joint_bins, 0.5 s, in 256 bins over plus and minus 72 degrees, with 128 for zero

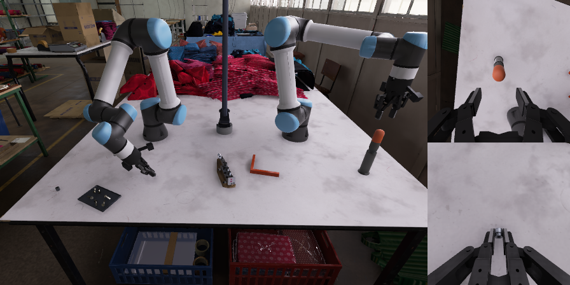R joints -20 12 125 113 70 36, 465 -337 46, -25 44 -86, 87 50 0, 14. L joints -54 -15 111 96 90 -39, 395 647 295, 0 0 -100, 26 -97 0, 60. Camera 1267 -17 686, -85 -3 -52, -3 100 -1

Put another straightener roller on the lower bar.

118 153 109 87 114 101 35 128 128 128 128 128 128 180
